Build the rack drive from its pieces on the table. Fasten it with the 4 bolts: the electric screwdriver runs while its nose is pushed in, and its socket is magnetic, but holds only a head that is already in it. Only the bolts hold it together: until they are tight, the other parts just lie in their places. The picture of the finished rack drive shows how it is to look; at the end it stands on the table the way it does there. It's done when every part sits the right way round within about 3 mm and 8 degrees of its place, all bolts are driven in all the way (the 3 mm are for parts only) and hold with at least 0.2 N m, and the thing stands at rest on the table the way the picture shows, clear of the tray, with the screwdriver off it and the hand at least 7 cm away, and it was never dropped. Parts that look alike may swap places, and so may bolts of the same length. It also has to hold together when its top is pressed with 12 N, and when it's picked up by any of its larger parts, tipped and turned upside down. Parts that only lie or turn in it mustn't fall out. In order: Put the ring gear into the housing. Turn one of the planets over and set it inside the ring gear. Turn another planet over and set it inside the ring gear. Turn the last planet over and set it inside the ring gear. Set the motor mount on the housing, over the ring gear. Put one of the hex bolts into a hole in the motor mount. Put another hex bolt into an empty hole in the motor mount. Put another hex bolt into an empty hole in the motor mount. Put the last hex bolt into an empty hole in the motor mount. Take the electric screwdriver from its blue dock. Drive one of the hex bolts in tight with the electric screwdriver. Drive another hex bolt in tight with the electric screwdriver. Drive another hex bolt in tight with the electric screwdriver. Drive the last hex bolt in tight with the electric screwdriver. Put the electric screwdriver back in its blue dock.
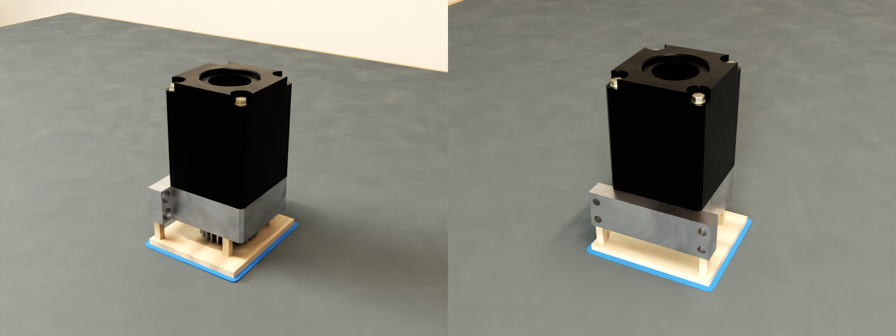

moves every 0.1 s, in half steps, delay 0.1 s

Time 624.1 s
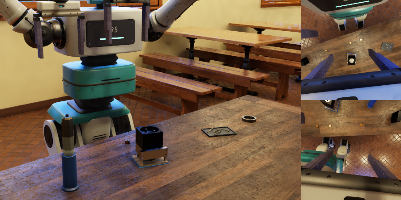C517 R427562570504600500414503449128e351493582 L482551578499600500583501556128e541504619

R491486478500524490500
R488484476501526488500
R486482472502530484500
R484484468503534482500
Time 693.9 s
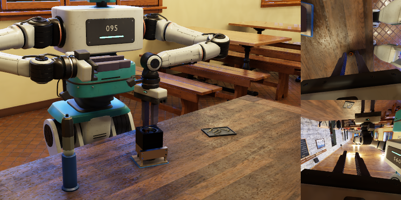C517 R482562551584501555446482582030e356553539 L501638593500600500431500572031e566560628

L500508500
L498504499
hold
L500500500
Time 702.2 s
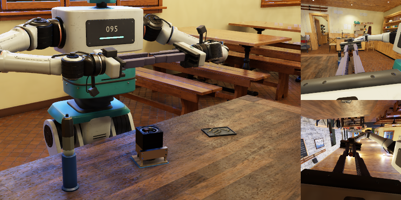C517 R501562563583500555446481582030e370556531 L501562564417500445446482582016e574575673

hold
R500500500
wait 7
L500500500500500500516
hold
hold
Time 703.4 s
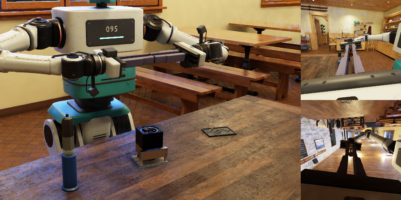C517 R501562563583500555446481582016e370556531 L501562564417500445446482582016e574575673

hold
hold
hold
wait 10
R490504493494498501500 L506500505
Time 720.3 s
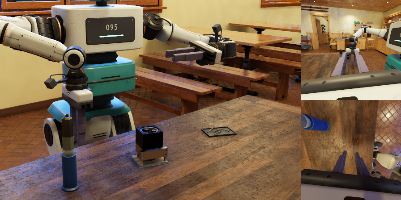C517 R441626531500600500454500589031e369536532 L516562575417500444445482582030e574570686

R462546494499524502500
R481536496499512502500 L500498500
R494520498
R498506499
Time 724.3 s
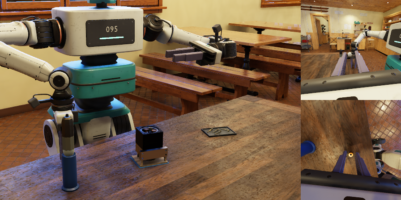C517 R434639530499600499469501595031e366541533 L516562574417500444445482582030e574570686

hold
hold
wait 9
R500488500 L490500493e500498493
R502472501501500498500 L476500482
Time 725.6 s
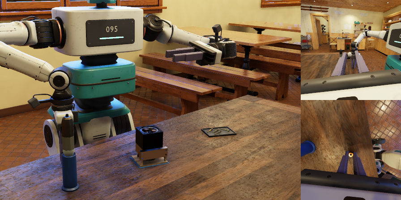C517 R434639530499600499469501595016e366540533 L516562574417500444445482582030e574570686

R515452506506500492500 L457500470
R534436515512498481500 L443500462502500501500
R551426526519498472500 L446500465
R565424534523498462500 L460500473
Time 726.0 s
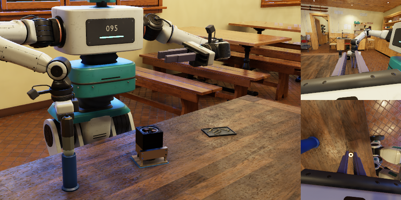C517 R439627532509599505468498595016e361539536 L506562568417500445446481582030e574574677

R574426535528498456500 L476500485
R578424536529498454500
R578422539531498453500
R577420541531498453500
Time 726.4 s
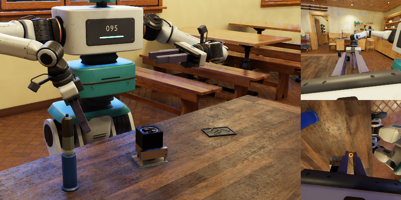C517 R455610540540589524465490593016e356541539 L501562565417500445446481582030e574574674

R577418538529498454500
R574418538528498453500
R574416538529498452500e505510496
R572414537531498453500
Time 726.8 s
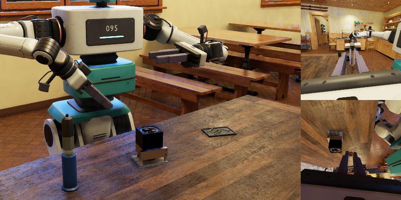C517 R472593549566563541459484590016e356543539 L502562565417500444445481582030e574574674

R572414537529498454500
R572414537529498454500
R568418533528498456500
R560424530527498458500
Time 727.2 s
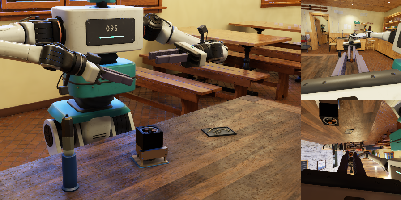C517 R488574556581528553451481585016e362548535 L502562565417500444445481582030e574574674

R548440523521500466500
R532458517515500476500
R517476510508500486500
hold
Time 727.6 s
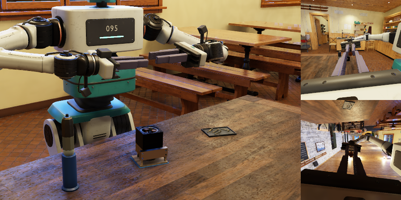C517 R498562560584502555446481582016e367555532 L502562565417500444445481582030e574574674

hold
R499500502
hold
hold
hold
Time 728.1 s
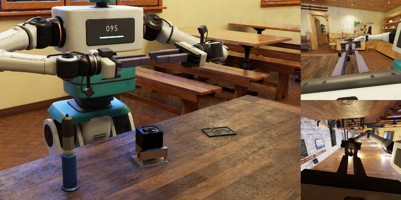C517 R498562561584501555446482582016e367555532 L502562565417500444445481582030e574574674

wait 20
L497500498
L492500494498500499500
L489500492
L489502492498500499500
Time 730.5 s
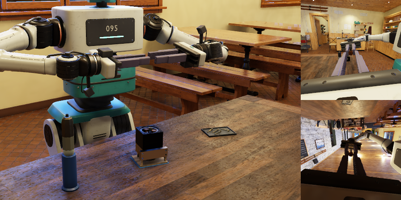C517 R498562561584501555446482582016e367555532 L500562564417500444445482582030e574575673

L490502493
L492500494
L492500494
L492500494
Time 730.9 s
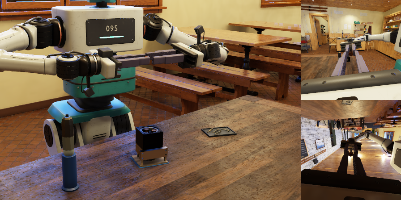C517 R498562561584501555446482582016e367555532 L498562562417500444445482582030e574576671

L495500496
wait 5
L500500500500500500470
hold
hold
hold
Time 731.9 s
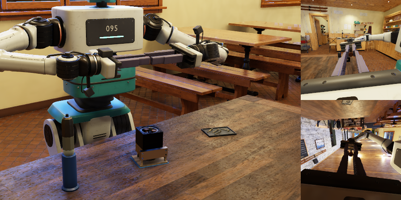C517 R498562561584501555446482582016e367555532 L497562562417500444445482582030e574576670

hold
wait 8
R500500500500500500516
hold
hold
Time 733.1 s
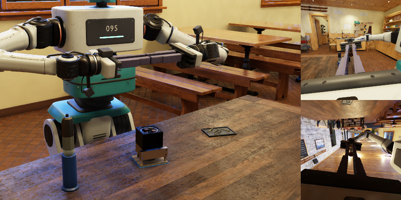C517 R498562561584501555446482582016e367555532 L497562562417500444445482582016e574576670

hold
hold
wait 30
R495500496 L504502501501502498500
R484500488e486490505 L515508506500504493500
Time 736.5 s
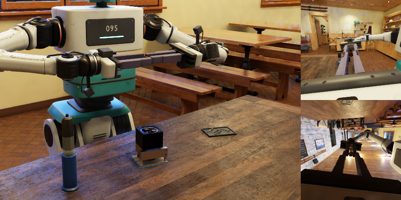C517 R498562561584501555446482582032e367555533 L498562562417500445445482582016e574575670

R467504478495498506500 L520518507500510483500e506480495
R448514466486498519500 L512534497500518467500
R436528459475498534500 L500550483502526451500
R432542454465496546500 L492562474503532442500
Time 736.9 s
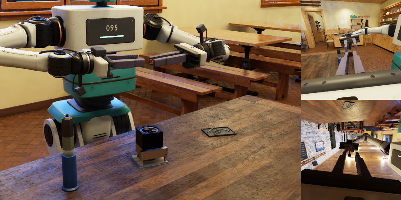C517 R489564555582513555447483583032e360547536 L501568562413515453452492587016e575570662

R431546453458496556500 L491562468503532437500
R432548451455496559500 L492562467501532436500
R430546450455496559500 L492560467501532436500
R429544449455496559500 L494560465501534436500
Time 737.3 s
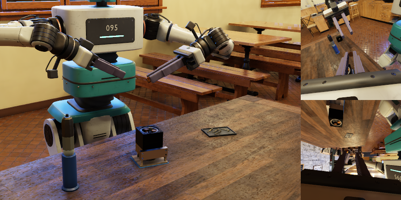C517 R474574545566559546451487586032e358538537 L499582555420555475476508597016e572560639

R427542450455496559500 L496558465501534438500
R426538449455498559500 L499556464501532438500
R429534449457498557500e537454490 L502556464500532437500
R433530452460496553500 L500556463500532437500
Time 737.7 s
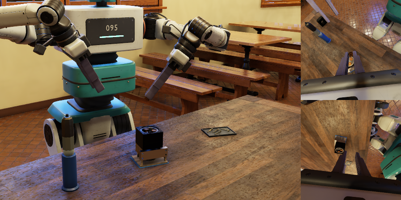C517 R457582534532592522454495588032e365529536 L500594548450586493507512599016e559548617

R443524459465496546500 L500556463499532439500
R457516470474496535500 L502556464499530442500
R473510482484498521500 L502554471499524454500
R489504492493500510500 L500546483500516473500
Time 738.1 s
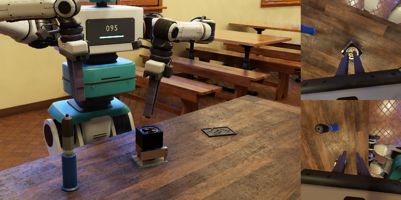C517 R446587526502600501452500588032e370525534 L501606540492600500533502594016e542542602

L500532493498508489500
R502500501 L498516499
hold
hold
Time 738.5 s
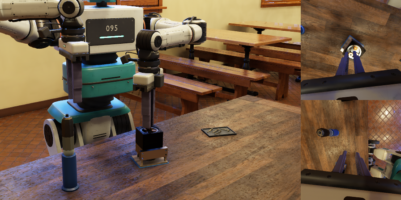C517 R445587526500600499453500588032e371524534 L501611538500600500538500592016e540544601

hold
L500500500
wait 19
L500502500
L500504500
L500504500
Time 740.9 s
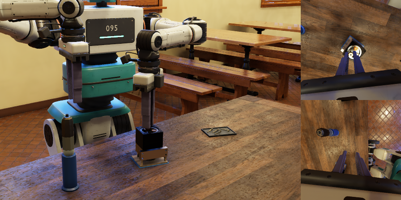C517 R445587526500600499453500588032e371524534 L501612538500600500538500593016e540544601

L500504500
L500506500
L500506500
L500504500
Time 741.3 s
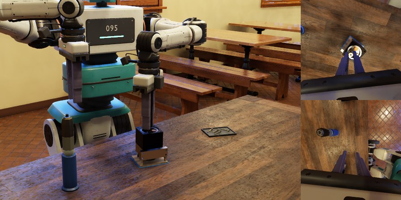C517 R445587526500600499453500588032e371524534 L501613538500600500538500593016e540544601

L500504500
L498504499502498501500
L498504499502494501500
L498502499500488500500
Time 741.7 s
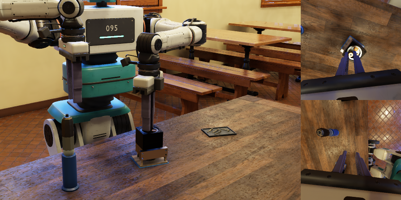C517 R445587526500600499453500588032e371524534 L501614538499600501537500593016e539545601

L500502497498480499500
L500502497
L500502497500508500500
L500502497500526500500
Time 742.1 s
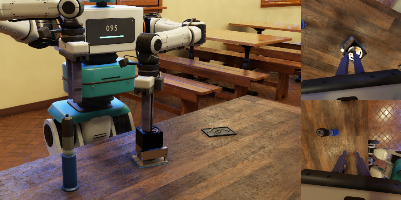C517 R445587526500600499453501588032e371524534 L500614538500600500529500596016e539545601

L498502496500534500500
L498502496500524500500
L500502500500500500500
L500502500499480502500
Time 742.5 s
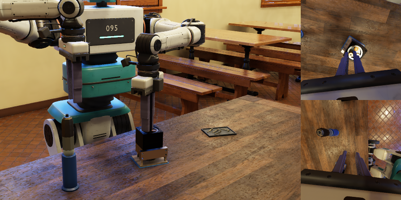C517 R445587526500600499453500588032e371524534 L500614537500600501545499589016e539545600

L500502500499474502500
L500502500500482500500
L502502501500500500500
L502502501500510500500
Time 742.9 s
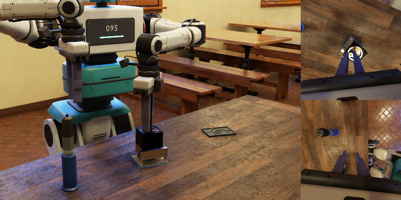C517 R445587526500600499453500588032e371524534 L500614538500600500532500595016e539545601

L500502500500510500500
hold
hold
hold
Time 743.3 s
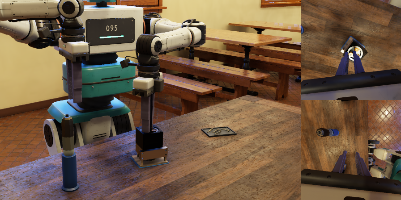C517 R445587526500600499453500588032e371524534 L500615538500600500537500593016e539545601

hold
hold
hold
L500500500500502500515
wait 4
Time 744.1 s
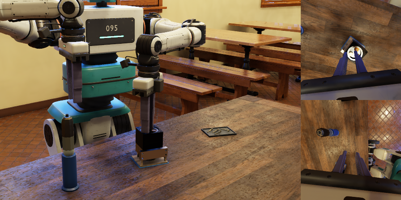C517 R445587526500600499453500588032e371524534 L500615538500600500538500592031e539545601

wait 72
R498500499500500500540 L502496501
R492506491501498498540 L503484502500496500500
R479512482501496498540 L508474506500490500483
R462518467502494497540 L528474523498472499500e533476522
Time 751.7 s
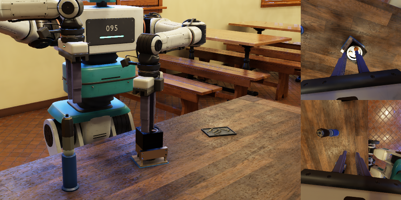C517 R444588524500600500452500587042e369526534 L501612538500600500536500593031e540544601

R449524454505494494535 L550480543497450498500
R439528444505492494500e447532520 L565492554497436498500
R436532439505492494500 L569504557496432499500
R436534439505492494500 L571512559496428499500
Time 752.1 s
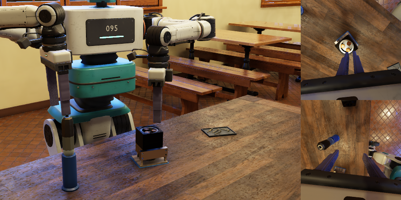C517 R432593514505600503447500585088e358533539 L512609547502600497498503600014e554540612

R433534439505492494500 L573514560498428499500
R433532439505490494500 L573512560498428499500
R434532438505490494500 L573512560497428498500
R436532439505492494500 L573514560497428498500
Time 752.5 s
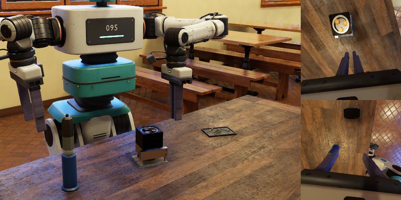C517 R418601501510599508441499581088e352539542 L527612561504600495447506584014e567541627

R436534439505492494500 L571514561497428498500
R435534441502492494500 L571514561497428498500
R435534441502492494500 L571512561496428499500
R438534443504492495500e519498484 L571512561496428499500
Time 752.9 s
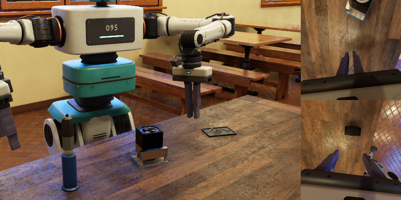C517 R403608488515598513436500577088e352541542 L543615574508600495411510544014e575542644

R444536448504492495500 L573512560497428498500
R457540457501494496500 L573512560497428498500
R472544471501494496500 L570514563497428498500
R490538487 L570512563497430498500
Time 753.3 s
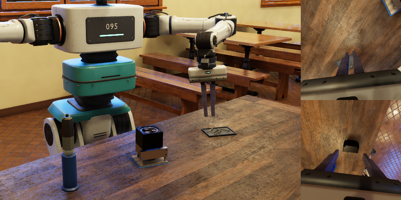C517 R392616478519597517433500574088e358542537 L558618586511599496401511491014e579544660

R501530498 L570512563497430498500
R503516502 L567510561496432499500
L559510555496440499500
R500500500 L544508538498456499500
